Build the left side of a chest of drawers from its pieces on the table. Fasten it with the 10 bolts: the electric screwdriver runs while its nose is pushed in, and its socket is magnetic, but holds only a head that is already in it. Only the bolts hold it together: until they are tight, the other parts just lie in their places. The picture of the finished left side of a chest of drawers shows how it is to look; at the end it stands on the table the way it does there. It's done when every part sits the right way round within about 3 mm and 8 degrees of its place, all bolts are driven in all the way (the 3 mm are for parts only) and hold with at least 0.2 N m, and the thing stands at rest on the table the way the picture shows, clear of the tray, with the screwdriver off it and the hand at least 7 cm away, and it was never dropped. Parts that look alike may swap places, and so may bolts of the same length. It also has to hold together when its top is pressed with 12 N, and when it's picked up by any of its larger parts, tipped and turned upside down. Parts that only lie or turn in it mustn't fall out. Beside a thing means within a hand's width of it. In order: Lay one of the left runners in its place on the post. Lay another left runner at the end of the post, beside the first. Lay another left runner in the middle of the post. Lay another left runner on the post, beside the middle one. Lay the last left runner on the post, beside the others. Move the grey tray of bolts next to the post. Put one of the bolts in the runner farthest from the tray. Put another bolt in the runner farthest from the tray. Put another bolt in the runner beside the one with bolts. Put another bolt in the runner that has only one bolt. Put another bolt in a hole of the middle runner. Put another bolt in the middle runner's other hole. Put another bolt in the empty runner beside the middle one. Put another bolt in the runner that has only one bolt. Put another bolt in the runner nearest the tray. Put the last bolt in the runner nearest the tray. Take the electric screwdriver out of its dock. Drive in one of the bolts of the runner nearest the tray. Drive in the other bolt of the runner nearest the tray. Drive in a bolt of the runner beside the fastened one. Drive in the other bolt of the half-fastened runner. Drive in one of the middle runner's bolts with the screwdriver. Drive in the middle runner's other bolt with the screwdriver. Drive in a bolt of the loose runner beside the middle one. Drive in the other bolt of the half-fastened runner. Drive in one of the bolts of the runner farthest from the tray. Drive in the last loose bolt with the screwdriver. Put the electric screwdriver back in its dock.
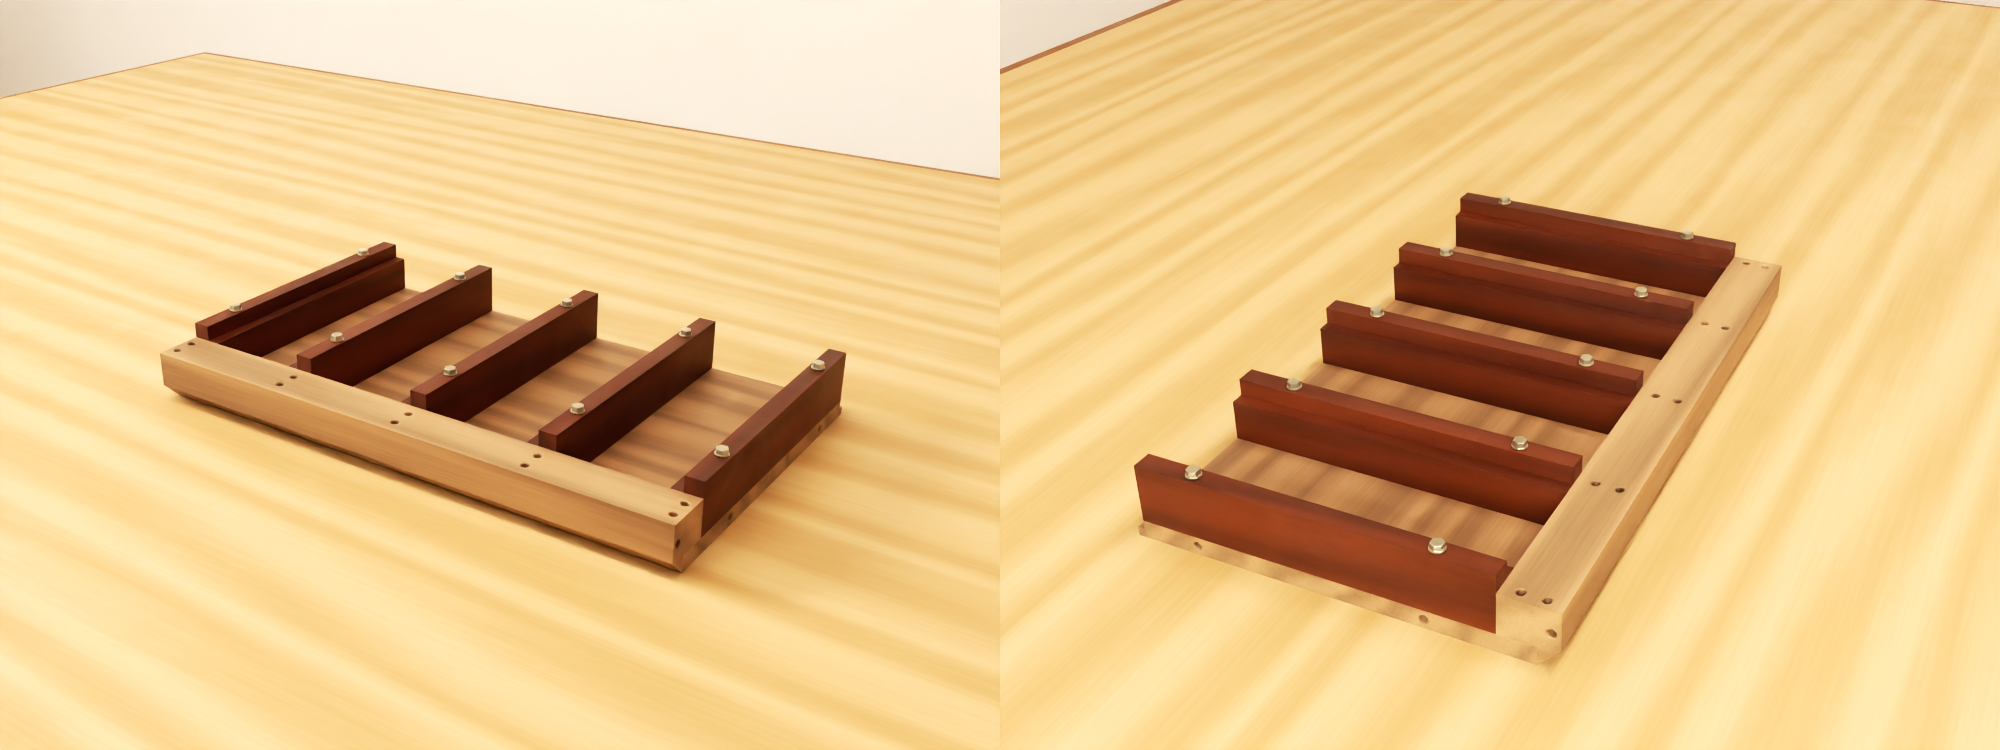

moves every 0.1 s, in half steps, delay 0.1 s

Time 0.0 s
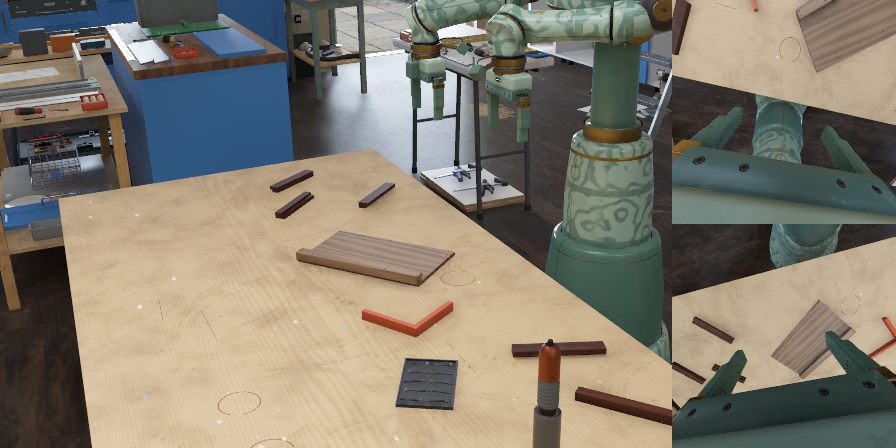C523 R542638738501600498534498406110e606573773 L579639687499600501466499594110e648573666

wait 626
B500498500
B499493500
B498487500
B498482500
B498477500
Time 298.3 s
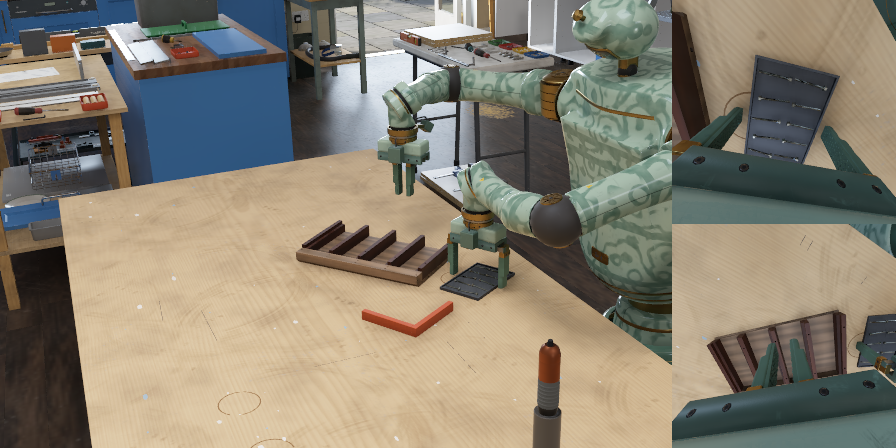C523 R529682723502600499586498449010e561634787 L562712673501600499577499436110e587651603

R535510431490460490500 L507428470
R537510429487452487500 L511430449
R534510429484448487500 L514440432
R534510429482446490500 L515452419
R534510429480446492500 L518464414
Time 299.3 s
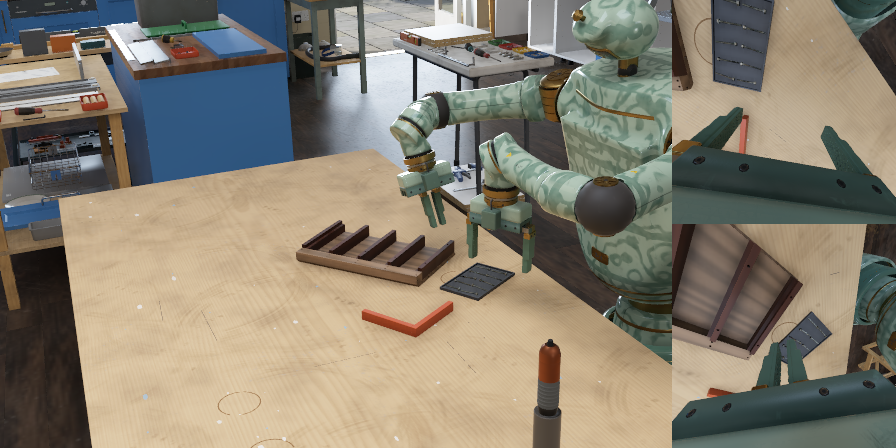C523 R547688687527594482590482541010e550648766 L569690637500600500577499436110e604635568

R529528439472450497500 L521490405500500497500
R529538442469452497500 L522490407
R525550449473458499500 L522490407
R521562459477468500500 L519492407
R514560474486482500500 L519492407
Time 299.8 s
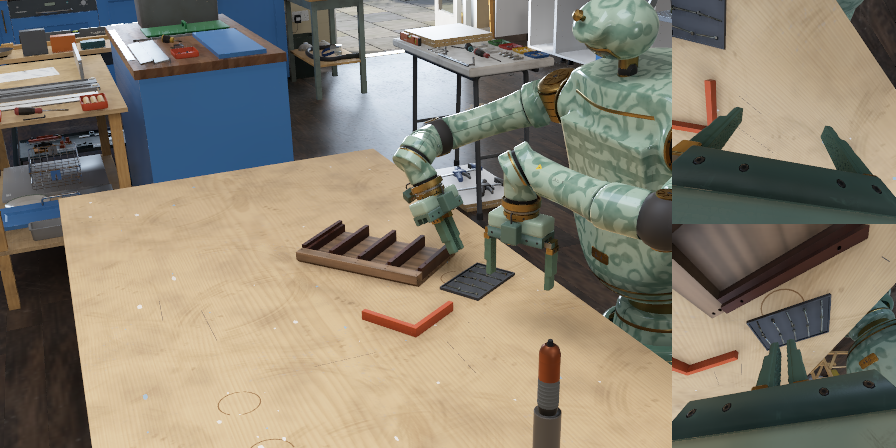C523 R554699672540588474563495577010e551664755 L575687612501600500577499436110e623635553

R507546490493494501500 L519492407
R503528497 L519490407
L518490408
L518488411
L518488416
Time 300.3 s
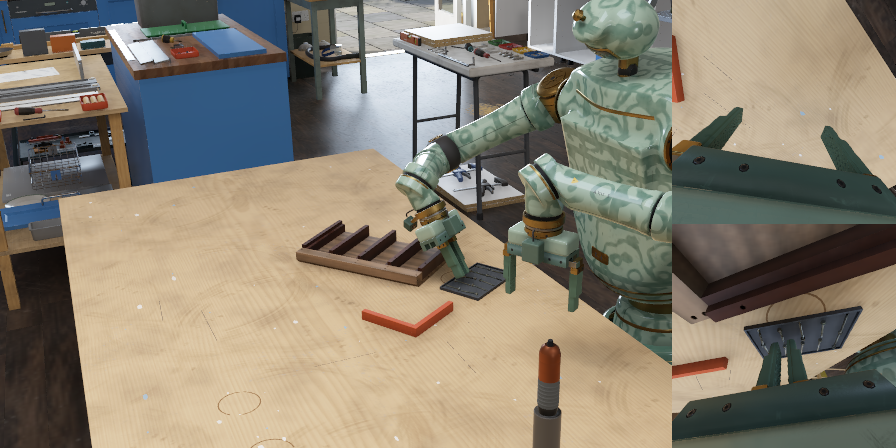C523 R555708670541587471559499581010e554668755 L579685587502600500576499436110e642635546

L514490432
L510494453
L506496475
L503498489
hold
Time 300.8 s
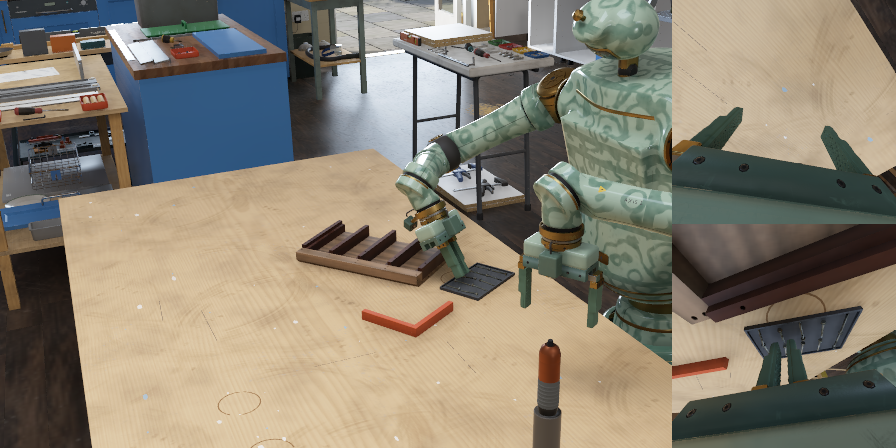C523 R555708670541587471559499581010e554668755 L582683573502600500577498436110e649634545

hold
hold
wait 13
R499506501
R499516501
R500520500501502501500
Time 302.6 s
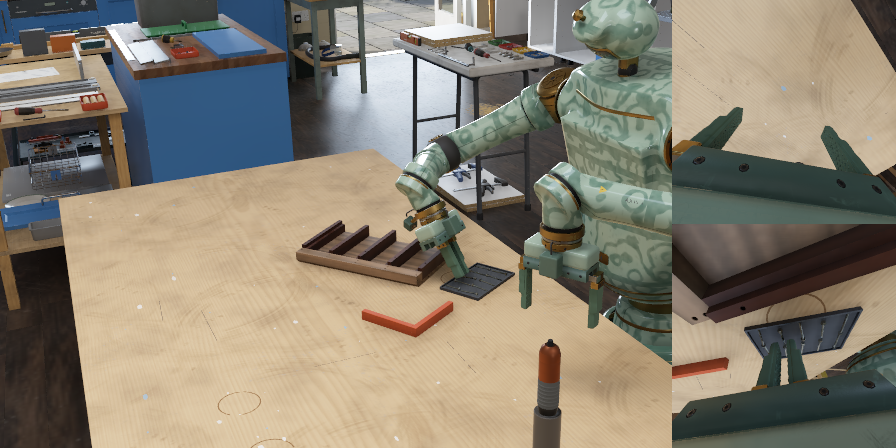C523 R555709670541587471559499581010e554669755 L582683573502600499577498436110e649634545

R500516500
R501510501500502500500
hold
hold
R501502501500500500490
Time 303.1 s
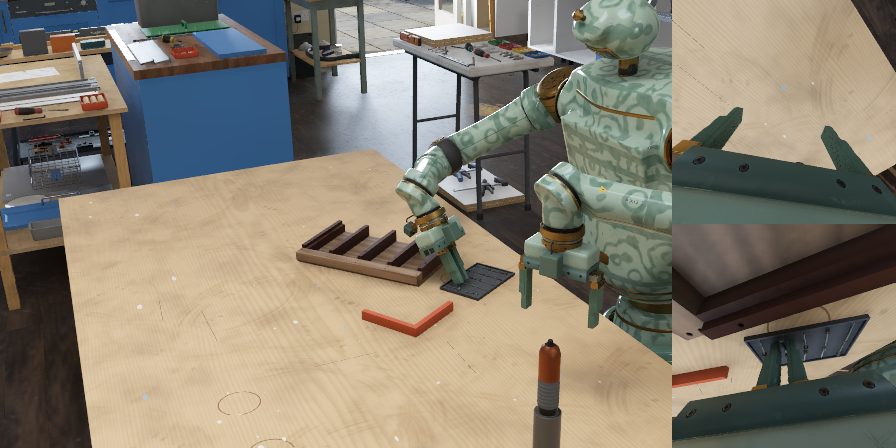C523 R555711670540587471560499580010e555670755 L582683573502600499577498436110e649634545

hold
hold
hold
hold
hold
hold
hold
R501502499
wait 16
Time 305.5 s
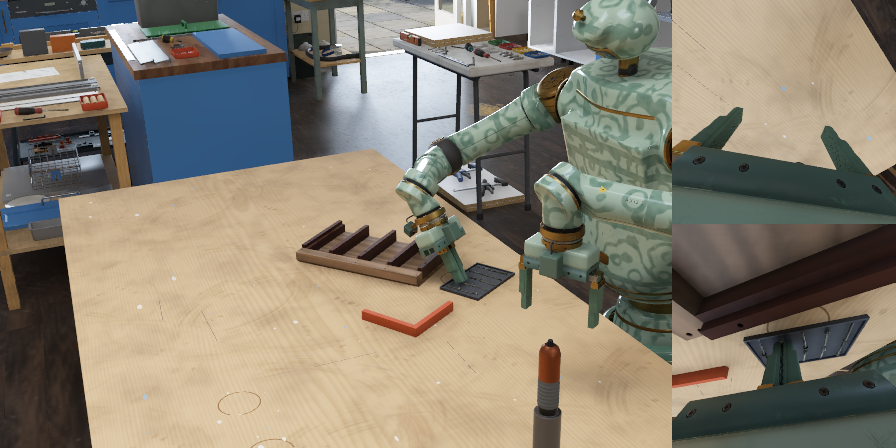C523 R555711670540587471560499580002e555670755 L582683573502600499577498436110e649634545

hold
R500494500
R500480500
R492456506503500503500
R480436514504498507500
R456436527509498520500
R431448541516496532500
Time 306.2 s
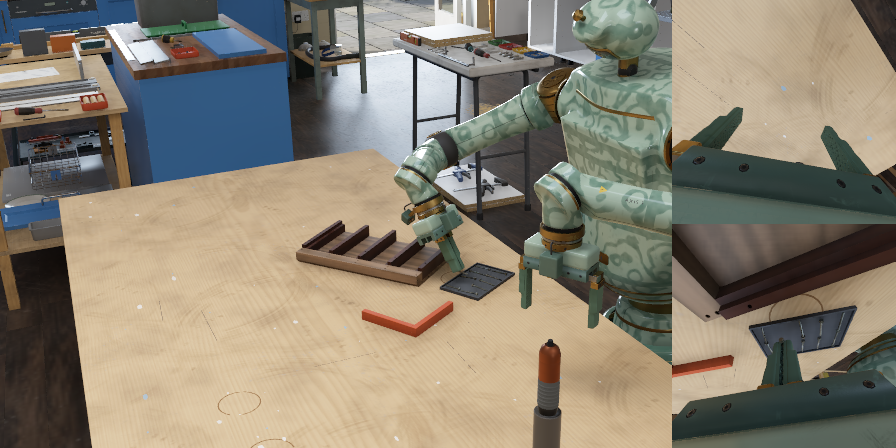C523 R552701672536589473560500580002e551662756 L582683573502600499577498436110e649634545

R414464550521496544500
R408476553524494549500e489462506
R407486554526494551500
R405490555528494551500
R405490555528494551500
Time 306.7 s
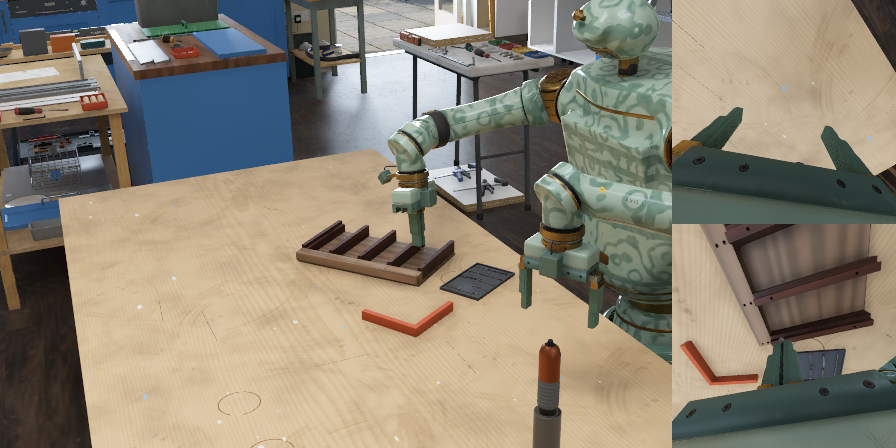C523 R526694687493600496554507584002e548652758 L582683573502600499577498436110e649634545

R405490555528494551500
R405490555530496549500
R405490555531496551500
R407490554533496549500
R407492554533496549500
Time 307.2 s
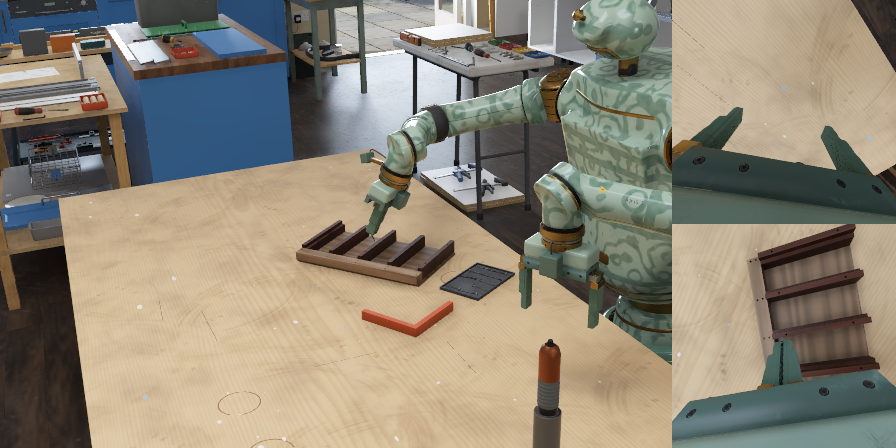C523 R504692700454587519548506588002e548651759 L582683573502600499577498436110e649634545

R407492554531496548500
R408492555531496545500
R414500553526498534500
R422510547517498523500
R444520534507498513500
